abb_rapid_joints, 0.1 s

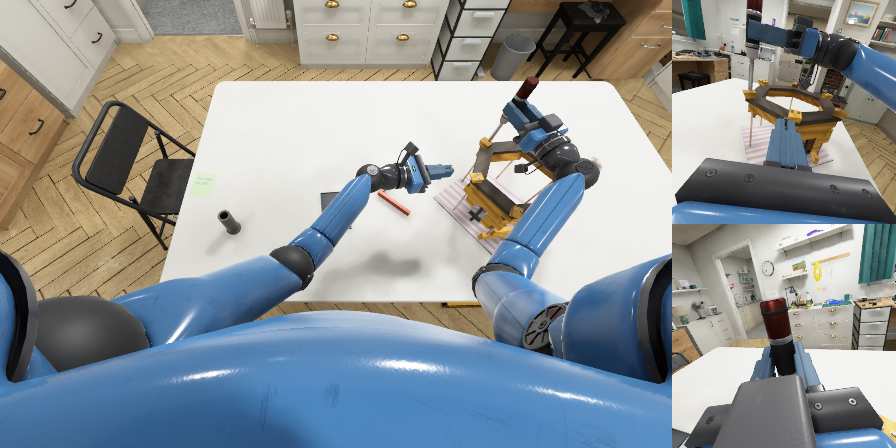R joints 41 24 83 82 -62 -71, 663 -458 334, 94 35 2, 35 -94 0, 30. L joints -35 29 59 84 -44 93, 549 -305 218, 18 -98 -9, -98 -18 0, 2. Torso joints 681. Base. Head 0 64. Camera 90 1 826, 44 0 -90, 0 -100 0
T_ROB_R: MoveAbsJ [40.5,24.0,83.3,82.2,-62.2,-70.7], vmax, fine, tool0;
T_ROB_R: g_MoveTo 29.6;
T_ROB_L: MoveAbsJ [-35.3,29.1,59.1,84.2,-44.2,92.9], vmax, fine, tool0;
T_ROB_L: g_MoveTo 1.8;
Set_torso [681.2];
Set_base [0.0,0.0,0.0];
Set_head [0.1,64.1];

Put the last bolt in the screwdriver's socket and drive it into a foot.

T_ROB_R: MoveAbsJ [40.5,24.1,82.5,82.1,-62.2,-71.3], vmax, fine, tool0;
T_ROB_R: g_MoveTo 0.0;
T_ROB_L: MoveAbsJ [-35.2,29.3,58.6,84.4,-44.2,92.7], vmax, fine, tool0;
T_ROB_L: g_MoveTo 0.0;
Set_base [0.0,0.1,0.0];
Set_head [0.2,64.1];
